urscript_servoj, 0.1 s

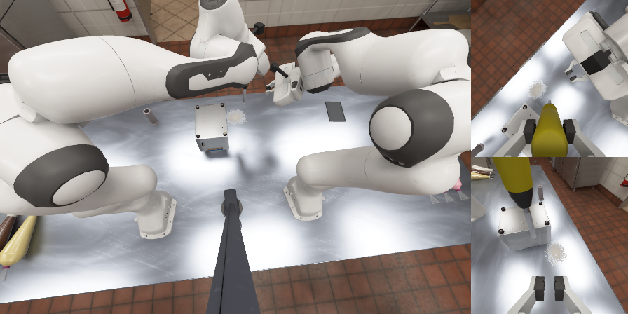R joints 2 -21 3 156 76 55 55, 460 -216 287, 21 80 -56, 97 -25 0, 12. L joints -17 -12 64 119 16 39 -9, 454 -110 428, 31 -35 -88, -74 -67 0, 32. Camera -102 -6 889, 39 -4 -92, -11 -99 0
servoj([0.0267, -0.3624, 0.0513, 2.7210, 1.3307, 0.9517, 0.9675]) # right
rq_move(218) # right
servoj([-0.2984, -0.2023, 1.1236, 2.0805, 0.2786, 0.6777, -0.1511]) # left
rq_move(152) # left

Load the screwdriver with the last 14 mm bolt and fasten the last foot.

servoj([-0.0037, -0.5264, 0.0670, 2.7468, 1.0573, 0.9476, 1.2229]) # right
servoj([-0.1208, -0.3768, 0.9555, 2.2163, 0.4787, 0.7039, -0.2935]) # left
rq_move(255) # left
